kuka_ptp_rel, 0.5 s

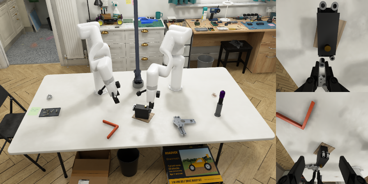R joints 25 -14 -10 139 18 51 95, 432 -173 955, 0 29 -96, -100 0 0, 80. L joints 22 9 11 122 -2 50 106, 465 69 902, 0 0 -100, -95 31 0, 14. Camera 1769 -90 1938, -82 4 -58, 6 100 -2

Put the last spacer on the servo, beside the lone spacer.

R: GRIP(80.4)
L: PTP_REL {A1 0.18, A2 0.50, A3 -0.03, A4 1.29, A5 -0.49, A6 -2.20, A7 0.51}
L: GRIP(5.9)
